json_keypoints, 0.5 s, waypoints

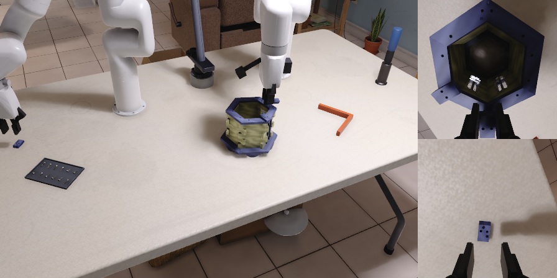R 123 -735 838, 0 0 -100, -50 -87 0, 33. L 449 31 944, -1 0 -100, -94 34 1, 19. Camera 1308 -566 1572, -72 33 -62, 42 91 0
{"right": {"points": [122.8, -734.8, 957.6, 136.3, -711.9, 837.6, 109.6, -758.1, 837.7]}, "left": {"points": [450.4, 31.1, 1063.6, 430.9, 37.6, 943.7, 467.7, 24.2, 943.4]}}

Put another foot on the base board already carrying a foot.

{"right": {"points": [123.4, -734.4, 957.6, 136.9, -711.8, 837.5, 110.2, -758.0, 837.7]}, "left": {"points": [449.9, 30.6, 1058.4, 434.8, 35.4, 938.5, 462.5, 25.0, 938.2]}}
